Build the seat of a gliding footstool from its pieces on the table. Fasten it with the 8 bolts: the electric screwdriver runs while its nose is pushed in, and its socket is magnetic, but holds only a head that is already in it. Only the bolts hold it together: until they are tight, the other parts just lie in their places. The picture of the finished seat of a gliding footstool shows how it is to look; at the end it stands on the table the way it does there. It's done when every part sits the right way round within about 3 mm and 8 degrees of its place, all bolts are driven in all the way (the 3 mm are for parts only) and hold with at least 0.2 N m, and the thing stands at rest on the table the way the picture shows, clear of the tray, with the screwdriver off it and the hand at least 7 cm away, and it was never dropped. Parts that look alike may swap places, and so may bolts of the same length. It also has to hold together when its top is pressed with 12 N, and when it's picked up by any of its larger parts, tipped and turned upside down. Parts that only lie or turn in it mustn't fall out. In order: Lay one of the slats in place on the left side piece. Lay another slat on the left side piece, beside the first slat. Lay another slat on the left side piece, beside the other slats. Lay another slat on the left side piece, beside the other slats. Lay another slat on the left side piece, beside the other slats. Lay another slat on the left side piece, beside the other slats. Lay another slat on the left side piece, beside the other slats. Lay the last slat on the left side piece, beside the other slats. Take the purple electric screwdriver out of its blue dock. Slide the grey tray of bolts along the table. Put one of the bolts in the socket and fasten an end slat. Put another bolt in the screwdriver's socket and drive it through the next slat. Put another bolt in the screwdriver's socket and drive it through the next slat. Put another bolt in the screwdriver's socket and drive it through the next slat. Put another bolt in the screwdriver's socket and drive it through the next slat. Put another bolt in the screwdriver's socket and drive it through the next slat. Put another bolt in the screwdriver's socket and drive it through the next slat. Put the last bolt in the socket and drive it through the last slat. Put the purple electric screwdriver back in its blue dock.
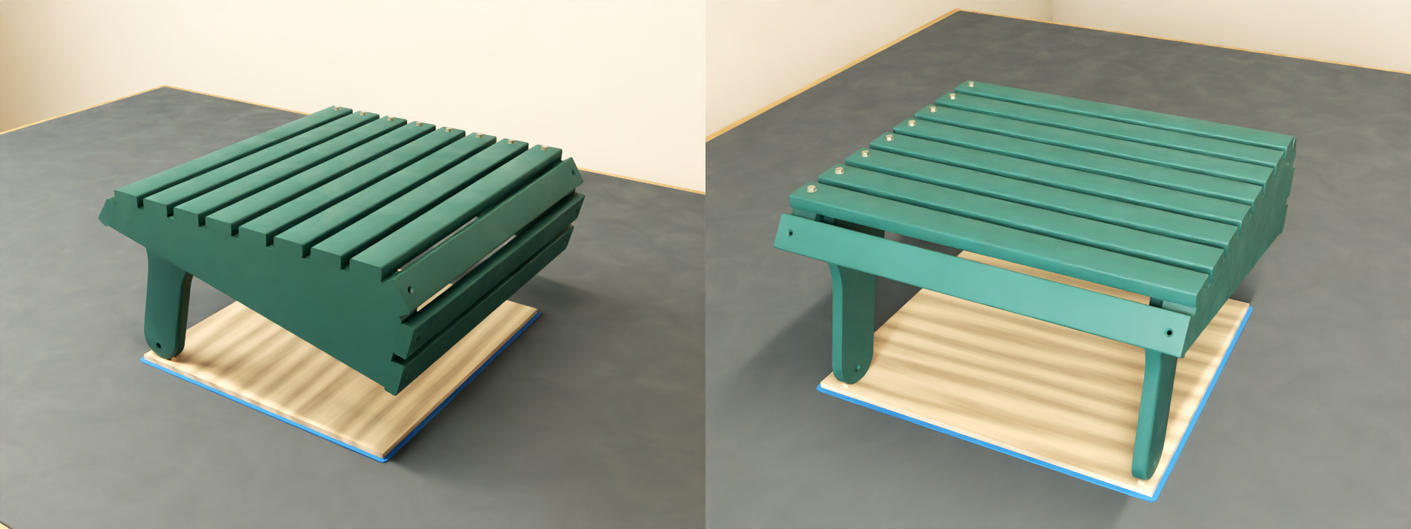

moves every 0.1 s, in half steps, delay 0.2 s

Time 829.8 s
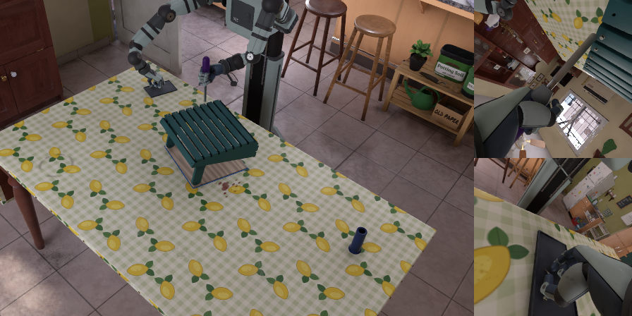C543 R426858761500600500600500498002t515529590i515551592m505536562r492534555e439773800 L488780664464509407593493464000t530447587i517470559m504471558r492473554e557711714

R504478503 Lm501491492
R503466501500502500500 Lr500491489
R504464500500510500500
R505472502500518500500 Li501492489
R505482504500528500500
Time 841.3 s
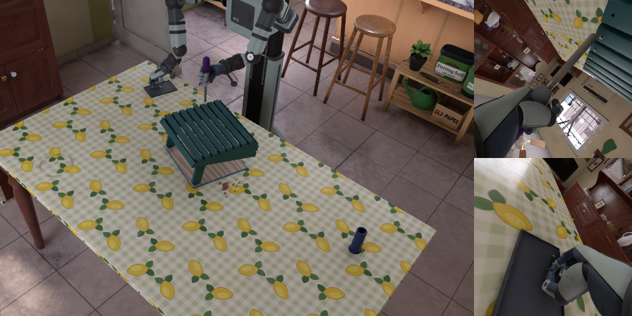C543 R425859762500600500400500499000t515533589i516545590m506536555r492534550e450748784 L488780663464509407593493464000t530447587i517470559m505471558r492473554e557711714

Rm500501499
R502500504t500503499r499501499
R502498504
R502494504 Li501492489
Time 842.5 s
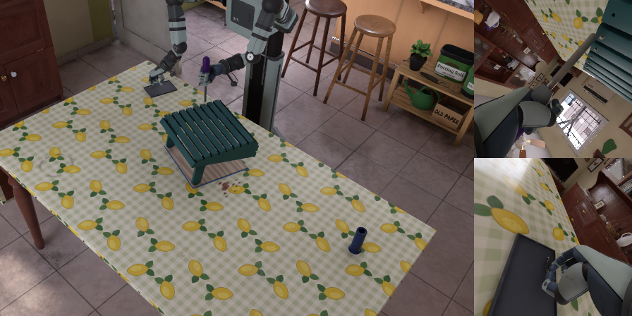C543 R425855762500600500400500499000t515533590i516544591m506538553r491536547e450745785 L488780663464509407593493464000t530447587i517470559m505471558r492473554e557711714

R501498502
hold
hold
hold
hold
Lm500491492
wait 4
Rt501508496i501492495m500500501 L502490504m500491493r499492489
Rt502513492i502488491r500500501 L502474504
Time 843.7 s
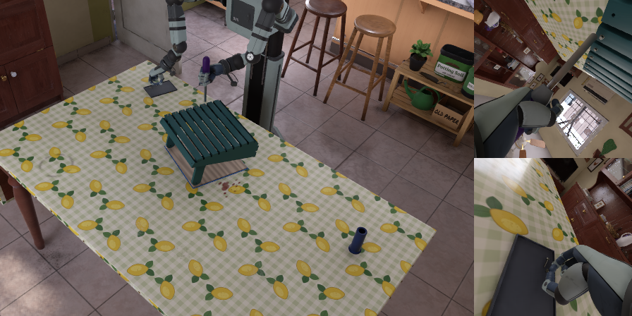C543 R425855762500600500400500499000t515533590i516544591m506538553r491536547e450744785 L488780663464509407593493464000t530447587i517470558m504471558r492473554e557711714

R501492502t502515491i502486490 L499458503
R501478502499500498500r501500500 L498444505504500503500i500491490
R498472501496496493500t503515491m500500499 L491454509511498508500
R496478500494494485500 L481480515521496514500m501491492
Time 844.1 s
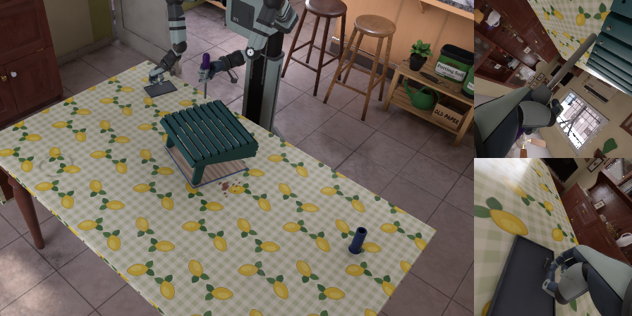C543 R425854762500600500400500499000t515534590i517544591m506538554r491536548e450744785 L487774663464509407593493463000t530447587i517470558m504471558r492473553e559708716

R493488499493490479500i503486489 L468512524527496517500
R490492499491488475500 L460534531529496521500e484530479
R489492497488488474500 L455550538531496520500i501492489
R491490496488488474500 L450560543532496517500r499491490
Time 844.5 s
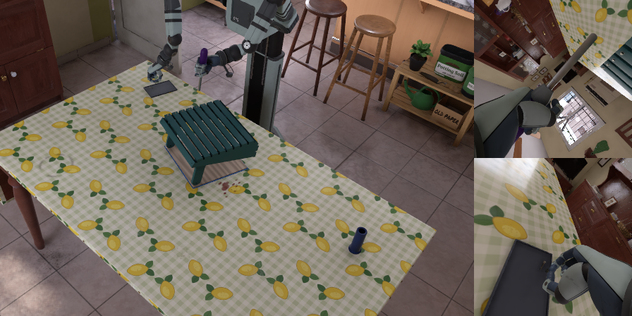C543 R425850762512599497401512494000t514534590i516544591m506538553r492536547e446738791 L483772667465519408594508466000t529447587i516470559m505471558r492473553e560705719

R490488494488488474500 L449566548531496515500i502492489
R489492497488488473500 L452570551530498513500m499491492e462560475
R489494497486486474500 L454570550529498512500
R491494496485486476500 L456572549528498510500
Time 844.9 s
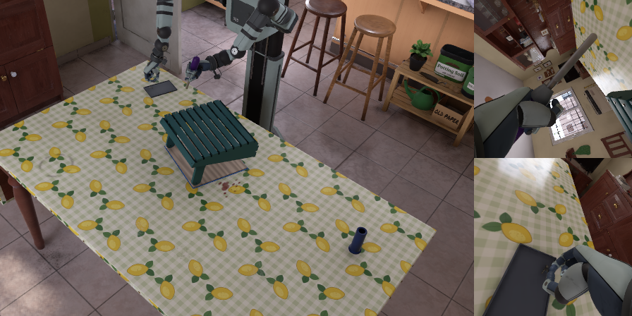C543 R423848760531595491406529484000t514534590i516544591m506538553r492536547e439735802 L472786675464535413592527473000t529447587i517470559m505471558r492473554e553714714

R495496496485486476500 L456574549528498510500
R499500498484486479500 L459576550527500508500r500491490e466576484
R503502501483484482500 L460574551529500507500m500491493
R509504504483484484500 L460572553529498507500
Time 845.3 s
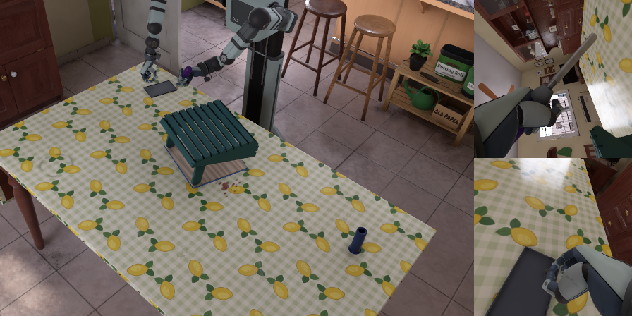C543 R422848759548586485414543471000t514534590i516544591m506538553r492536547e434737812 L462803686463549421590538481000t530447587i517470559m504471558r492473554e545727710

R514506506483484489500 L461572555529498507500
R515506503486486494500 L464572556530498504500
R518500495490488499500 L464572556531498504500e477582503
R517496486494494501500 L465574553532496505500
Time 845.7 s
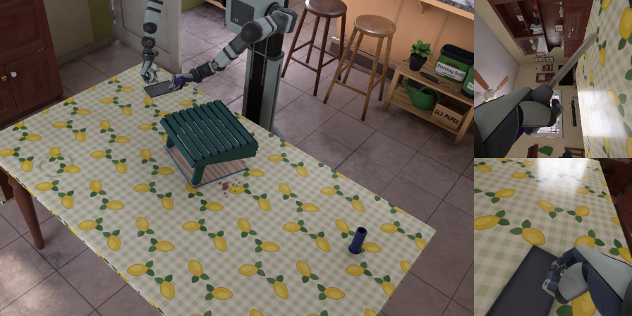C543 R424849759558579481423546456000t515534590i516544591m506538553r492536547e430741819 L453819697461562432589546491000t530447587i517470559m505471558r493473554e539742709

R516494483 L468574551534496504500
R510500493500500500500 L468568551534498504500
R504496498 L471552543531496504500m500491492
L478542539530496502500
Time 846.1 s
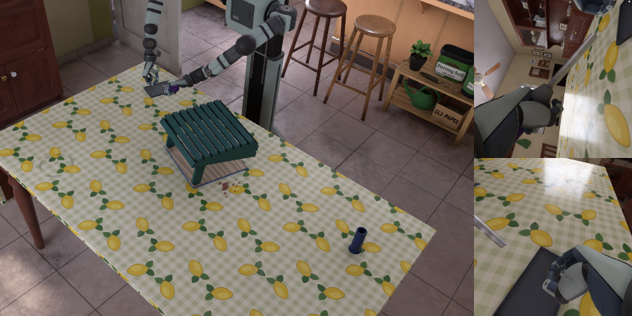C543 R426849757559579481425544451000t515534590i516544591m506538553r492536547e430742819 L445835708461575447587548504000t530447587i517470559m505471558r493473554e534759711

L485534531525496500500e496546509
L488530525521498500500r499491490
Rt503514491 L491524521516498500500
L491514516510498501500
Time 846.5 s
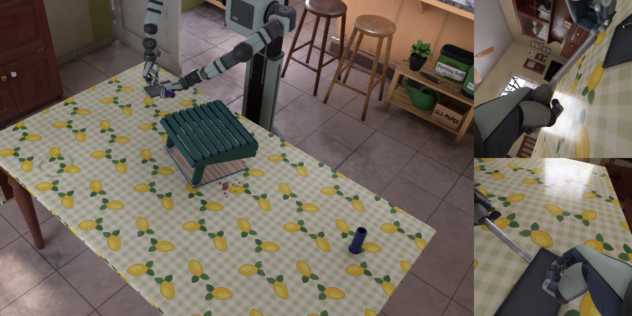C543 R426849757559578481425544451000t515534590i516544591m506538553r492536547e430742819 L440845716461584462586547517000t530447587i517470559m505471558r493473554e532770714

R503498501 L495512512504500500500
hold
hold
hold
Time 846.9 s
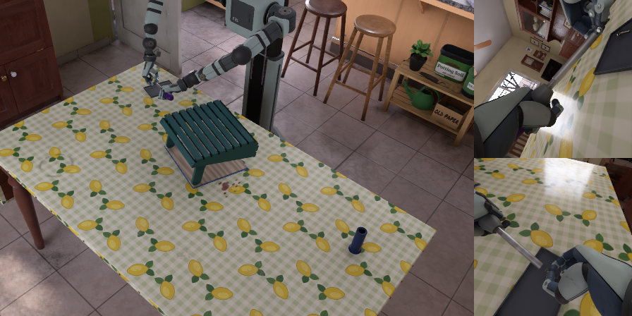C543 R426848757559578481425544451000t515534590i516544591m506538553r492536547e430742819 L438849719461586467586546520000t530447587i517470559m505471558r492473554e531774716

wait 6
Li501492490
hold
hold
hold
Ri504485488
hold
hold
hold
Li501492489
hold
Rt503514492
hold
hold
hold
hold
hold
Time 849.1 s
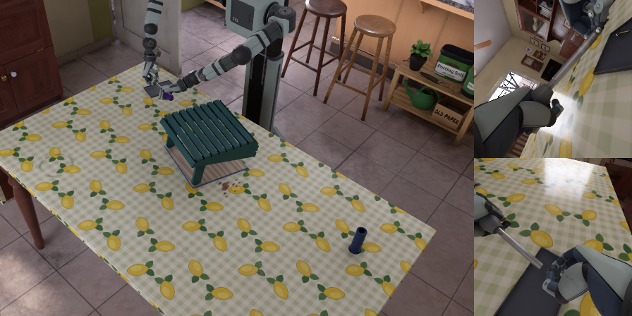C543 R426848756559578481425545451000t515534590i516544591m506538553r492536547e430742819 L438849719461586467586546520000t530447587i516470559m505471558r492473554e531774717

L504498503503498496500r499492490
R505498497501500502500 L506498503507496487500
L511498503511494478500
R506498499503500501500 L511496503512492475500
R504498500 L511498503511492474500
L511498503513492473500
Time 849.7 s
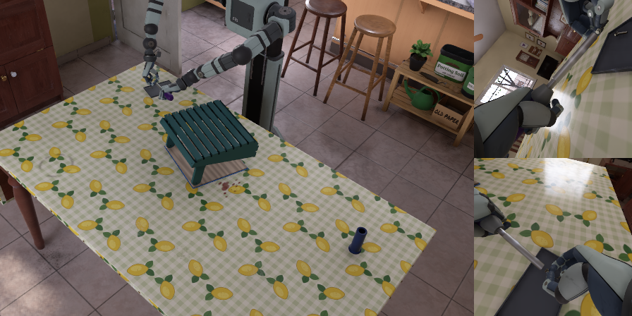C543 R426848756559579481425544451000t515534590i516544591m506538553r492536547e430742818 L439850719469590470589538524000t530447587i516470559m505471558r492473554e531774716

R503496501 L511496503514492475500m499491492
L512494505514492475500
L512494505511494478500
hold
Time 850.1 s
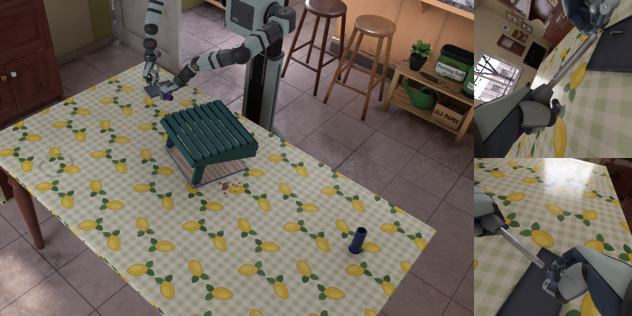C543 R427848756559579482425545452000t515534590i516544591m506538553r492536547e430742818 L441850720488597477593519532000t530447587i516470559m504471558r492473554e529774718

hold
R503498501 L504496500499500498500m500491492
hold
hold
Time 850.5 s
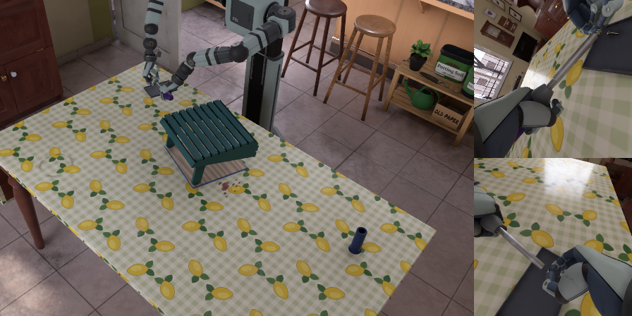C543 R427848756559579482425545452000t515534590i516544591m506538553r492536547e430742818 L442850721498598482593508535000t530447587i516470559m504471558r492473554e527773719

hold
hold
Lm501491492
hold
hold
hold
hold
Ri504485487
hold
hold
Lm499491492
hold
Lr500491490
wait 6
Lm500491493
hold
hold
hold
Lr499492490
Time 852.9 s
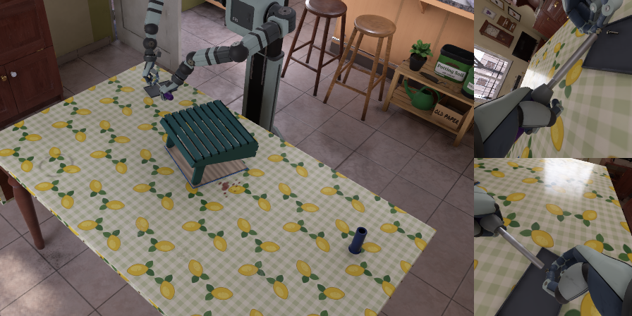C543 R427848756559579482425545452000t515534590i516544591m506538553r492536547e430742818 L443850721499598481593507535000t530447587i516470559m505471558r492473554e527773720

hold
Lm501491492
hold
hold
Lm500491492
hold
Rt503513493
hold
hold
hold
Lm499491492
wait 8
Li502492490m500491492
hold
hold
hold
hold
hold
hold
hold
Li501492489
Ri504485486
R502498499499500498500
R503498496500500496500 Lm501491492
R504496495501500493500
R506496494
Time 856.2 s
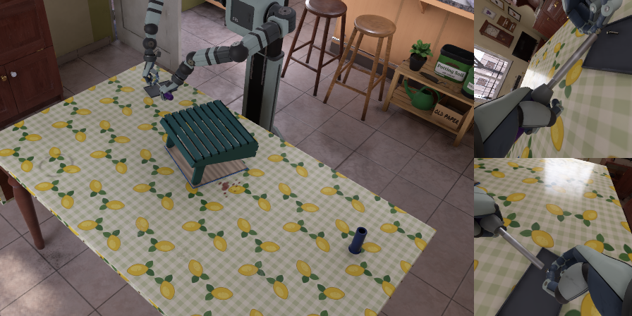C543 R427848756559578482425545452000t515534590i516544591m506538553r492536547e430742818 L443850721499598481593507535000t530447587i517470559m504471558r492473554e527773720

R506496494
L503496501
R504496498
Lm499491492
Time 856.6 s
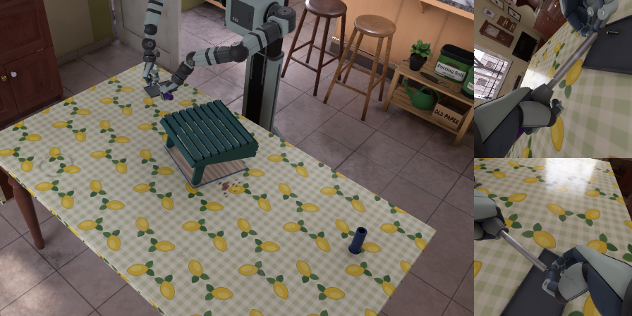C543 R427848755562577482427548452000t515534590i516544591m506538553r492536547e430742817 L443850721499598481593507535000t530447587i517470559m505471558r492473554e527773720

R504498498
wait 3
R504496498 Li501492489
R503496501
hold
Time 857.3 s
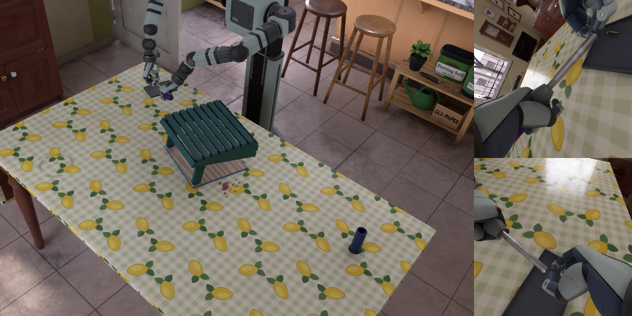C543 R427848754562577482427548452000t515534590i516544591m506538553r492536547e430742817 L443850721499598481593507535000t530447587i517470559m504471558r492473554e527773720

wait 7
R504498500502498495500
R504498498508496485500
R504498498509496484500
hold
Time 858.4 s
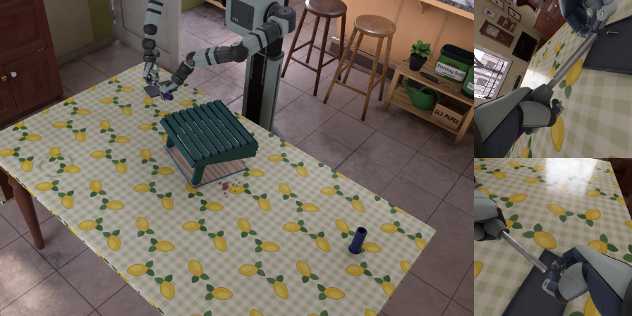C543 R427848754563576483428549452000t515534590i516544591m506538553r492536547e430743817 L443850721499598481593507535000t530447587i517470558m504471558r492473554e527773720

R504498498497500504500
R506496499492504515500
R504496500488506525500
R504496500486508528500 Lm501491493
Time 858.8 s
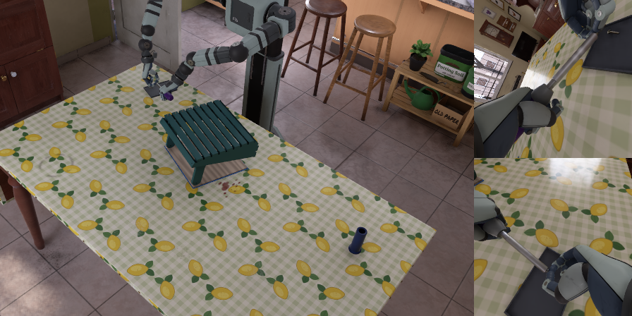C543 R428848754568572486432555452000t515534590i516544591m506538553r492536547e431744816 L443850721499598482593507535000t530447587i517470558m504471558r492473554e527773720

R504496500489506522500
hold
R504498498503498496500
R504498498508496485500
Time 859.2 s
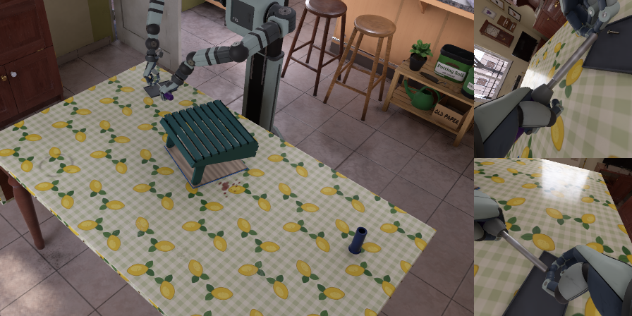C543 R427848754554581477422539452000t515534590i516544591m506538553r492536547e430741818 L443850721499598481593507535000t530447587i517470559m505471558r492473554e527773720

R502498499508496482500
Lm499491492
hold
R504496500
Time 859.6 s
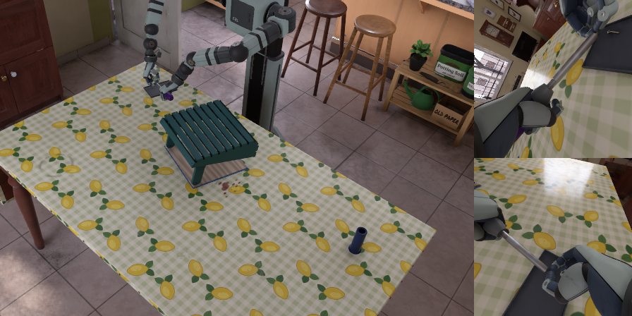C543 R427848754561577481426547452000t515534590i516544591m506538553r492536547e431742817 L443850721499598482593507535000t530447587i517470559m505471558r492473554e527773720

hold
hold
hold
hold
Rt502513494
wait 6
Lm501491492
Ri504484485
hold
hold
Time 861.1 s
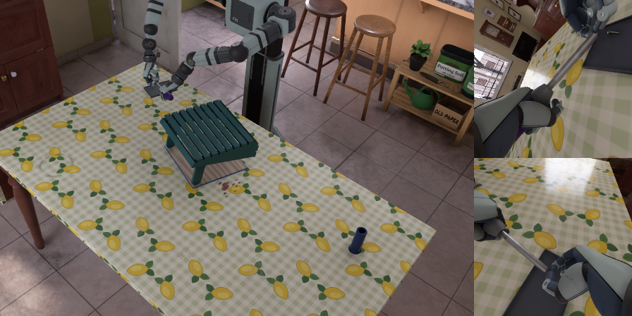C543 R428848754562577482426548452000t515534590i516544591m506538553r492536547e431742817 L443850721499598482593507535000t530447587i517470558m505471558r492473554e527773720

Lm500491492
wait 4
Lm499491492
Li501491490
R504498498502498495500
R502500499505496488500
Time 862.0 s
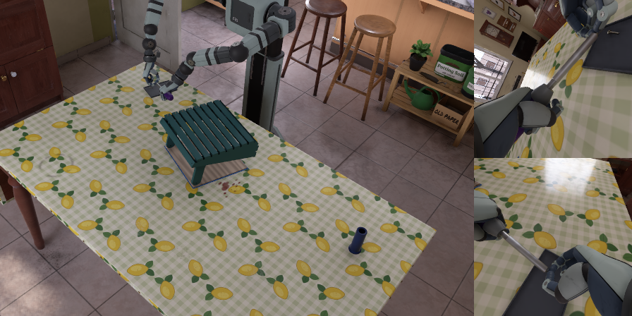C543 R427848754562577482426548452000t515534590i516544591m506538553r492536547e431742817 L443850721499598482593507535000t530447587i517470558m505471558r492473554e527773719

R504500498502498495500
R504498500497500506500
R505496502492504515500
R505494502492506518500
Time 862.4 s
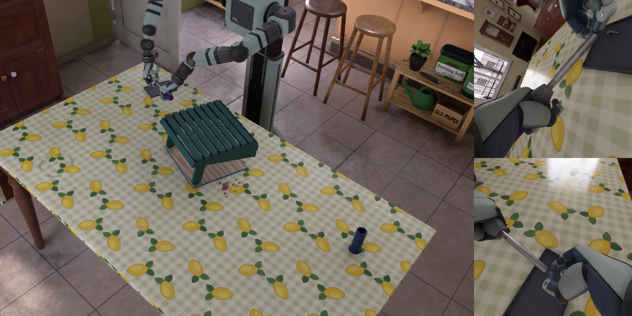C543 R428848754565574484429551452000t515534590i516544591m506538553r492536547e431743816 L443850721499598482593507535000t529447587i516470559m504471558r492473554e527773720

R504494500498502505500
R501496497508494485500 Lr500491489
hold
R501500497500500500500 Lm501491492
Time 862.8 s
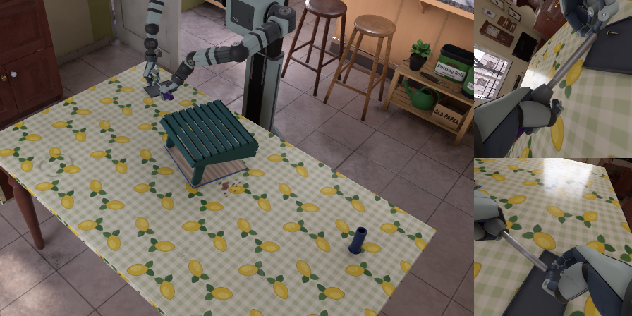C543 R428848754560578481425546452000t515534590i516544591m506538553r492536547e430742817 L443850721499598482593507535000t529447587i516470559m504471558r492473554e527773719

R504500500495504512500 Li501492489
R505498502493504517500
R507498501497500504500
R504498500508496485500t502512494 L503496501
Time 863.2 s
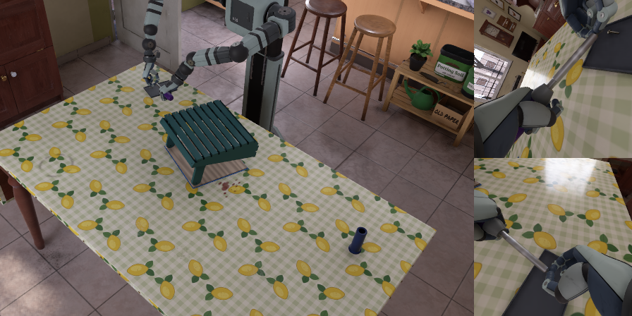C543 R427848754560578481425546452000t515534590i516544591m506538553r492536547e431742817 L443850721499598482593507535000t529447587i516470559m505471558r493473553e527773719

R504496500
R504492500500500500500
R504492500493504513500 Lm499491493
R502494499492504518500
